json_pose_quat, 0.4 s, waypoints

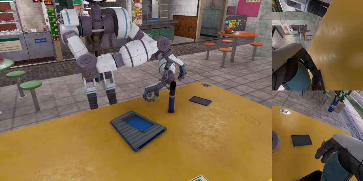R 581 344 1017, -6 -8 -100, 34 94 -9, 70, tips 21 13 153, 34 103 154, 9 103 154. L 457 228 808, 59 -59 -55, 71 71 0, 0, tips 24 -51 133, 28 -66 135, 9 -55 81. Base. Camera 1529 -368 1458, -83 38 -42, 43 90 -3
{"right": {"position": [0.581, 0.344, 1.017], "rotation": [0.022, -0.171, -0.984, 0.043], "gripper": 0.070, "thumb": [0.021, 0.013, 0.153], "index": [0.034, 0.103, 0.154], "middle": [0.009, 0.103, 0.154]}, "left": {"position": [0.457, 0.228, 0.808], "rotation": [0.439, 0.337, 0.812, -0.182], "gripper": 0.000, "thumb": [0.024, -0.051, 0.133], "index": [0.028, -0.066, 0.135], "middle": [0.009, -0.055, 0.081]}, "base": [0.000, 0.000, 0.000]}

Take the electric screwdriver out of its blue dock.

{"right": {"position": [0.591, 0.341, 0.969], "rotation": [0.027, -0.171, -0.984, 0.032], "gripper": 0.069, "thumb": [0.021, 0.014, 0.153], "index": [0.034, 0.102, 0.154], "middle": [0.009, 0.102, 0.154]}, "left": {"position": [0.458, 0.228, 0.808], "thumb": [0.025, -0.053, 0.132], "index": [0.028, -0.064, 0.134]}}
